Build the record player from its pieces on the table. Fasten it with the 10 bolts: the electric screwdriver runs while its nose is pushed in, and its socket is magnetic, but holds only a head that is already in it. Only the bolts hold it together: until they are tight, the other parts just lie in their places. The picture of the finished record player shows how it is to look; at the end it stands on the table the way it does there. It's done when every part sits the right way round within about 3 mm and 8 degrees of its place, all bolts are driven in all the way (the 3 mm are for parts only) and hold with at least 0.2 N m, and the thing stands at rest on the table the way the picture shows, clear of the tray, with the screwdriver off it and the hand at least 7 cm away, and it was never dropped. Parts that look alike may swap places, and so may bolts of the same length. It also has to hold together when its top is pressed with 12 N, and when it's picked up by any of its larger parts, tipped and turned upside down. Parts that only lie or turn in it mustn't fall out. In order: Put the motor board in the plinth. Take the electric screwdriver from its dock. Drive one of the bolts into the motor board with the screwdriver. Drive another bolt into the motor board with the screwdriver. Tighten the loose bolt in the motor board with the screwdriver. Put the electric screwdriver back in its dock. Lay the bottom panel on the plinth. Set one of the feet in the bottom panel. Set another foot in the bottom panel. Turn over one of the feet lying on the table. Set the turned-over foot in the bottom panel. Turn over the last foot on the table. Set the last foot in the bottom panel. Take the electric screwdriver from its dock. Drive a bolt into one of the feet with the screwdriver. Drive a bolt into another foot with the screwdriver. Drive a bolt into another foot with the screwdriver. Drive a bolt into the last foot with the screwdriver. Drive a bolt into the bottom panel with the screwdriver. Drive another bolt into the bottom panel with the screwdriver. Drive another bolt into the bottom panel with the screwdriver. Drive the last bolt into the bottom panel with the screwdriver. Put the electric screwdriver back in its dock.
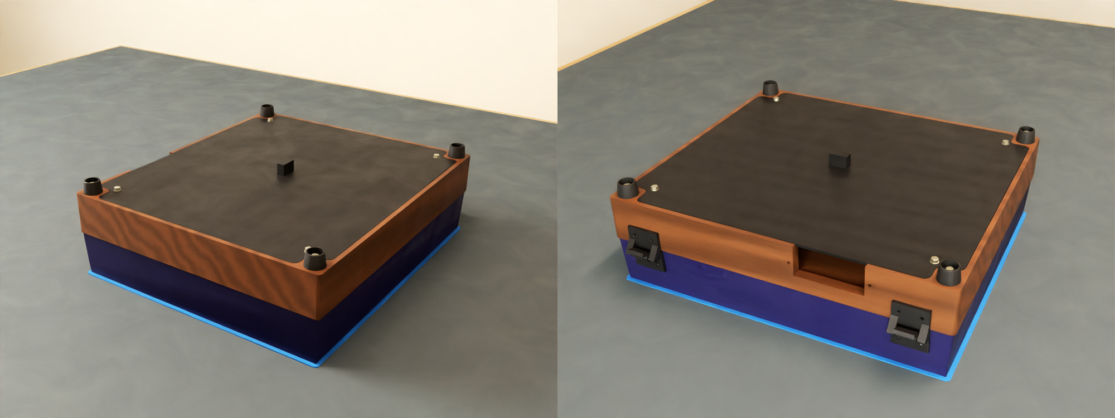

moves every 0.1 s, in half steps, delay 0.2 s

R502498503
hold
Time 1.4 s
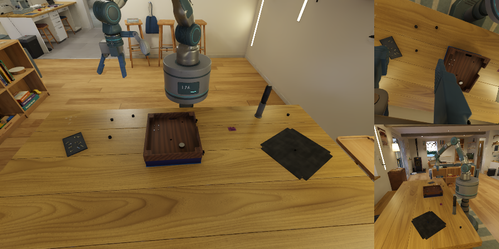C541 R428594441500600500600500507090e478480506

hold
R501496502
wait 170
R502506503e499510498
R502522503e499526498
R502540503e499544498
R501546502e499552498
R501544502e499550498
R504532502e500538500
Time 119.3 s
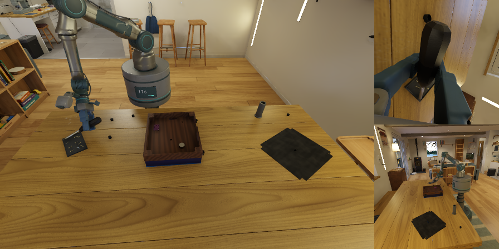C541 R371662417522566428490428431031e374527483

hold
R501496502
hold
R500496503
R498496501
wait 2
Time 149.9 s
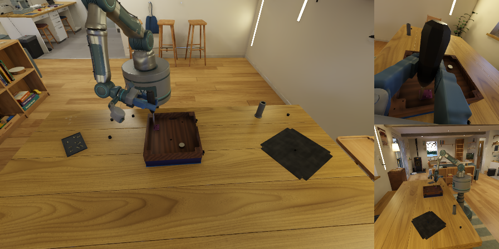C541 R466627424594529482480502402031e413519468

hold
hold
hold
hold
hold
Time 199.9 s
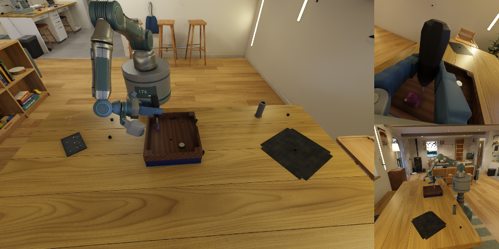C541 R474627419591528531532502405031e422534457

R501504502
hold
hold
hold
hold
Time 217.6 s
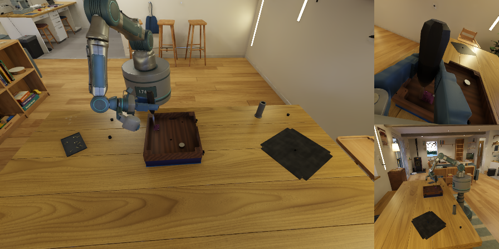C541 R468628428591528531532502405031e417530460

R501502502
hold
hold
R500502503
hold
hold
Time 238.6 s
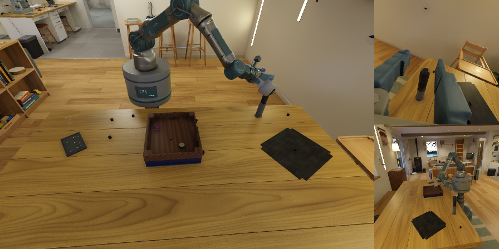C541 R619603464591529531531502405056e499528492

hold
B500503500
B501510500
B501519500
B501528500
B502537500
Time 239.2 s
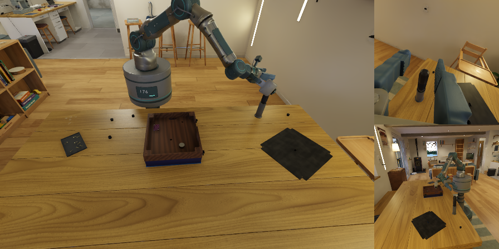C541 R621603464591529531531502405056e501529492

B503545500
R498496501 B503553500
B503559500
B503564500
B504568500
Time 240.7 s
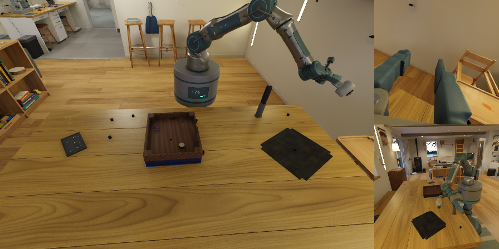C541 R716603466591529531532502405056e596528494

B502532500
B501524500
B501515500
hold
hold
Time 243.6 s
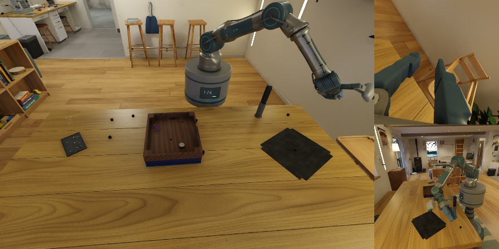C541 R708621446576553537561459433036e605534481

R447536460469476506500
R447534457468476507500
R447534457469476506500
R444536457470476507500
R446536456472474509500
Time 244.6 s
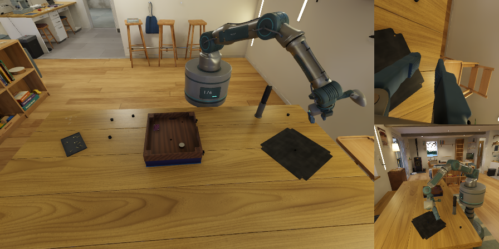C541 R680642422551581531585447498036e598544470

R440536455474472512500
R440536455475472514500
R440536455475472514500
R441534452477472515500
R446532456478472514500
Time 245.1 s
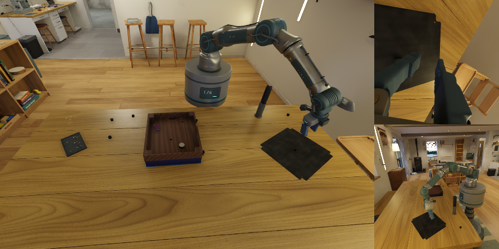C541 R665652409534591522586460530036e596549466

R451532462481474515500
R463524471486480511500
R474516482490488507500
R486504491494494505500
R493498498497498502500
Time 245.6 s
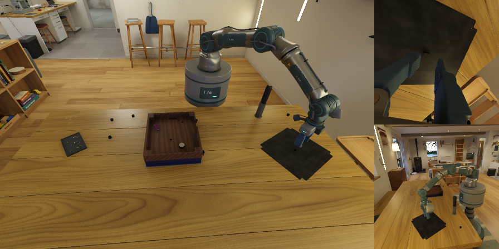C541 R655659400522596515582474552036e596554464

hold
hold
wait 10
R497498502500500500490
R498506504
R499518506
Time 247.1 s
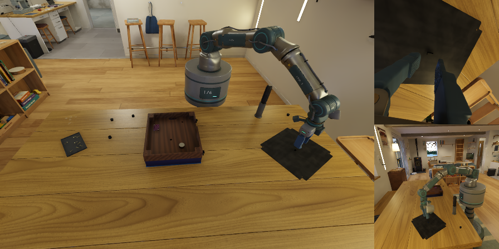C541 R654660399520597514581476553036e596555464

R500532507499500498500
R500546507
R499548508
R499542506
R500528503
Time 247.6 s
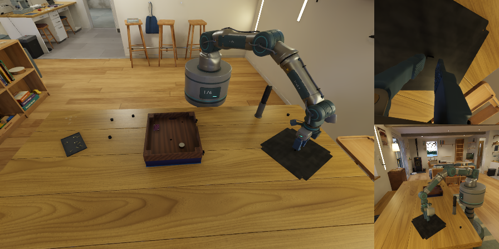C541 R654668400520597513581476553026e596559463

R498516501
R498508501
hold
hold
hold
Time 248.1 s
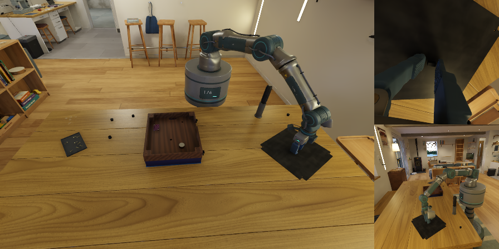C541 R655674401520597513581476553026e597564462

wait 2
R498498504
R500500503
R500502503
R500504503
R498506504
R498496504
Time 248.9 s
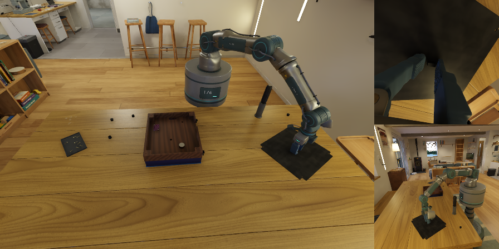C541 R655675401520597513581476553026e597564462

hold
hold
hold
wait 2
R498496501500500500495
R498498501
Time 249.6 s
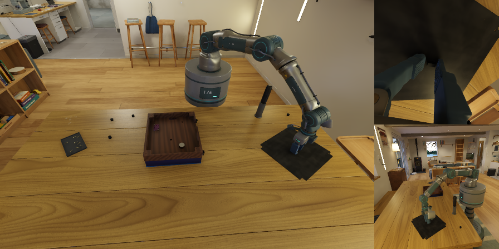C541 R655675401520597513581476553026e597564462

R496502501
R496504501500500500505
R497502502
R498502504
hold
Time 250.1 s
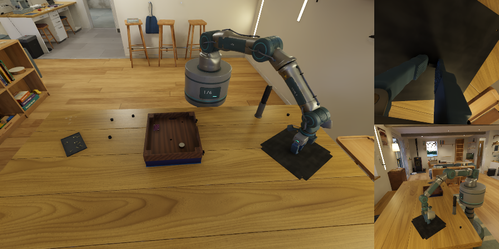C541 R654675400520597513581476553021e597565462

hold
R498500504500500500490
hold
hold
hold
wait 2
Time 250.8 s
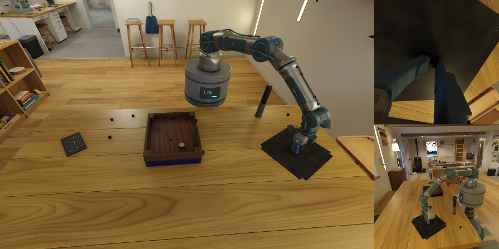C541 R654675400520597513581476553017e597565462

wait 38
R497496502
R497488502
R492474503
R482458503499498498500
R464446502499494498500
R439444506500490500500
R418446508501486502500
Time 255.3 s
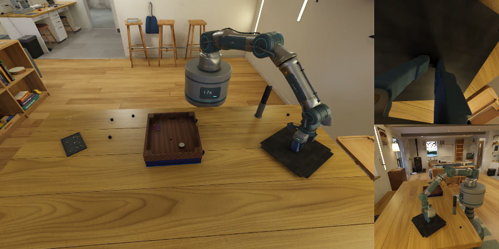C541 R651669401520597513580476555017e595557463

R404454510501482502500
R399458509501480502500
R397462511501480502500
R394462510501480502500
R390462511500480503500
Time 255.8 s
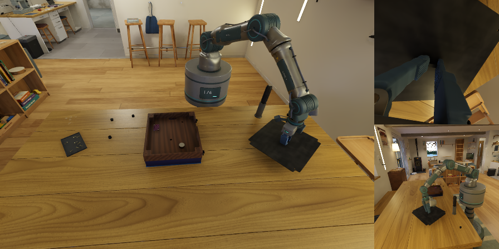C541 R628658403518597516571476567017e583540463

R389464512500482503500
R386468512501480502500
R384472510501480502500
R386472509500480500500
R387472511498480501500
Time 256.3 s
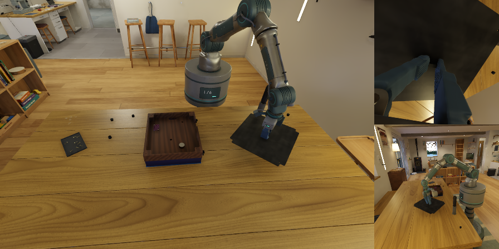C541 R600650405515597518558477578017e569528465

R387474511500480503500
R389476512500480503500
R389478510501480502500
R389480510500480500500
R389484507498480501500
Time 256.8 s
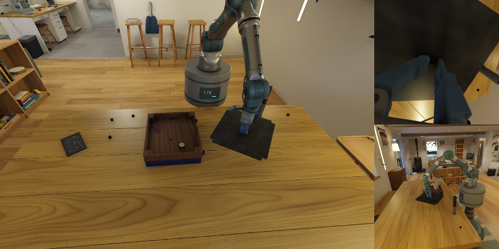C541 R572644408512597520543477587017e555520468

R390486508500480503500
R390488508500480503500
R389490510500478503500
R387494511498478501500
R387496511498480501500
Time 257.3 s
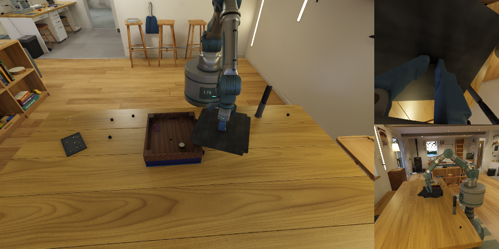C541 R544641409508598521526478594017e541517469

R387498511498480501500
R389500510500480503500
R392502510500480503500
R392504510500480503500
R390506511498480501500
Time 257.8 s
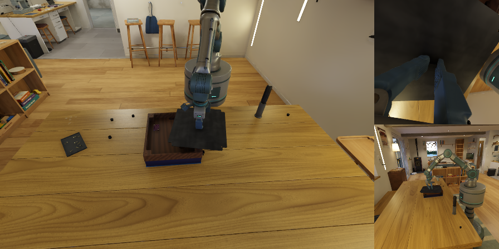C541 R515642412504598521508479597017e528518470

R396510509498482501500
R412516507498484501500
R435522504500488503500
R461526502500492503500
R481524502
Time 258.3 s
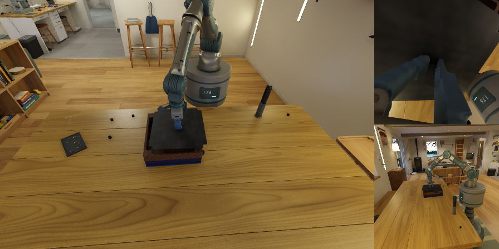C541 R491646413501598521493479598017e515523470

R494518502500498500500
R500510503
R501504502
R501498502498500501500
hold
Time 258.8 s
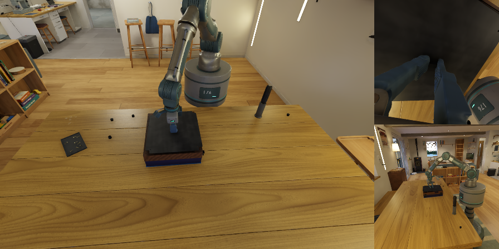C541 R488651413501598521491479597017e514526468

hold
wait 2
R504500502
R504502502
R506506501
R504506502
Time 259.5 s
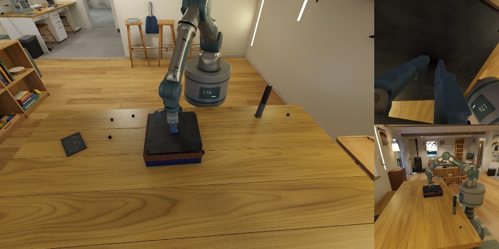C541 R488651413500598521492480598017e514526468

R504504505
R503500508
R502498509
R502498509
R502496509
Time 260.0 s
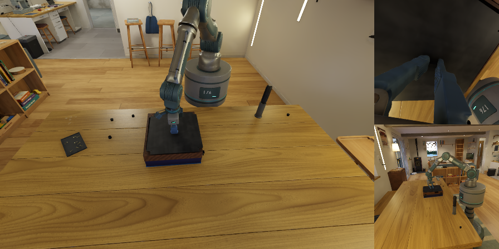C541 R489653414500598520491480598017e514526468

R500496507
R500496507
R500496507
R502496506
R502496509
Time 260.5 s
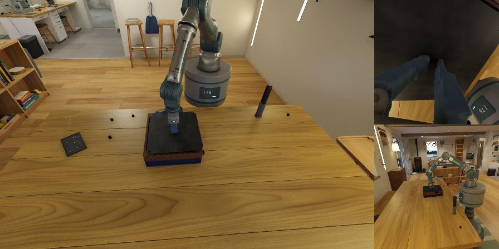C541 R488653415500598520491480598017e514526468

R500496510
R501496502
R501498502
hold
hold
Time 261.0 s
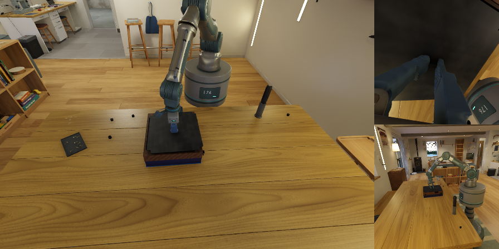C541 R488653415500598520491480598017e514525469

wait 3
R501500504
R501502504501500502500
R501502504502498503500
R501502504504498502500
R499502506
R496502505
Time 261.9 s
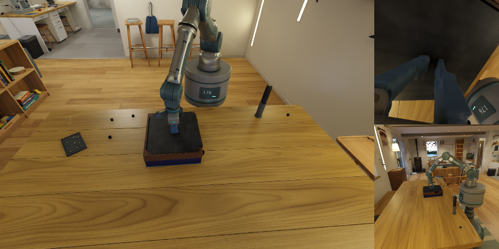C541 R488654415499598522491478597017e514526468

R495502504501498502500
R495500504
R495500504
R494500502
R494500502
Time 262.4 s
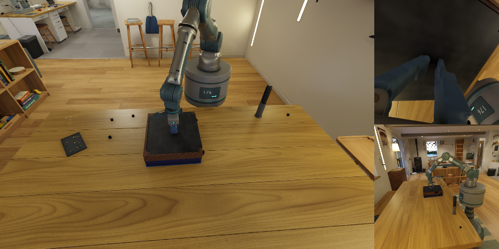C541 R488654415499597522490478597017e514527467

R494498502
hold
R497498502
hold
hold
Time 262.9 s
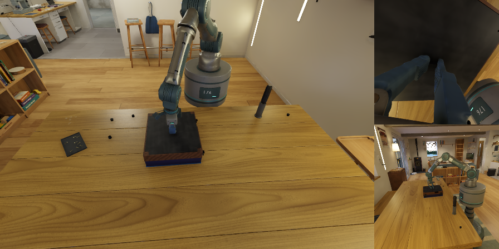C541 R486654415499597523490477597017e513528467

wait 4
R498498504
R497498502
R495498504
hold
hold
R495498504501502502500
hold
hold
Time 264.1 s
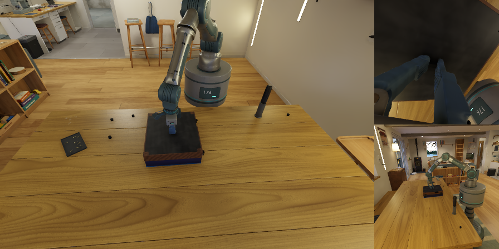C541 R486654415499597523490477597017e513528467

hold
R497500502
R498500501501500502500
hold
R503498500
R504498499
hold
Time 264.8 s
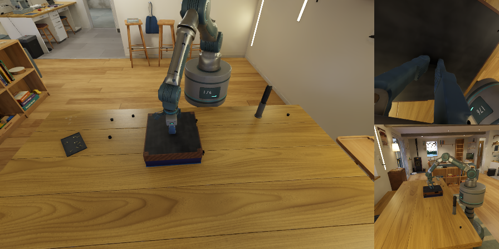C541 R486654415498597524491476597017e513529467

R504498499
hold
hold
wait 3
R503496500
R500498503500500500515
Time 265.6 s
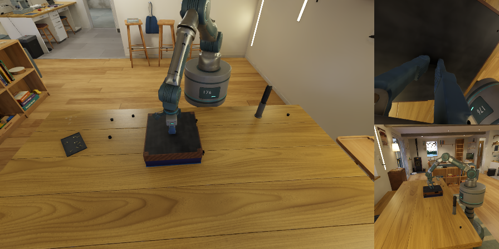C541 R486654415498597524491476597017e513529467

R500496503500500500507
R500494503
hold
hold
hold
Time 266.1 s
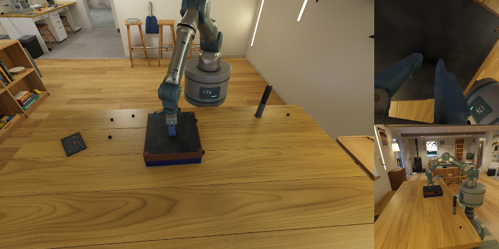C541 R485653415498597524491476597025e513528467

hold
hold
hold
hold
hold
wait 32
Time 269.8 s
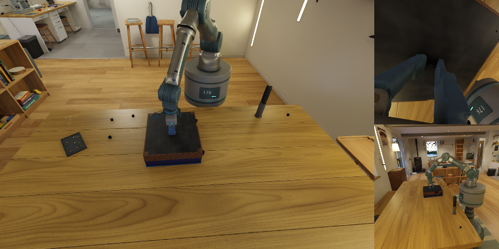C541 R485654415498597524491476597024e513528467

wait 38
R502492503
R501484504
R501478504
R498476507498500501516
R490468513498506501500
